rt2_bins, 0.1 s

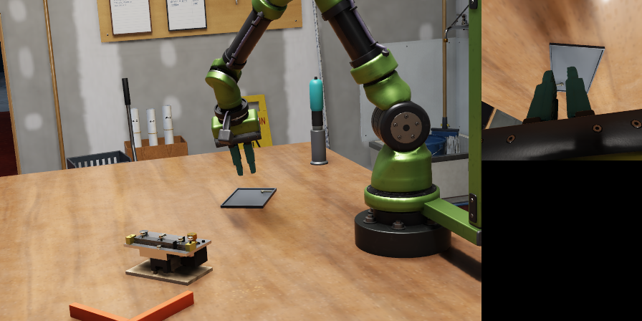R 205 -321 97, -22 -30 -93, 95 -28 -14, 16. Camera 561 1185 455, -22 -95 -22, -97 24 -7

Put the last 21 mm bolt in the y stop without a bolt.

0 121 118 125 130 118 98 211
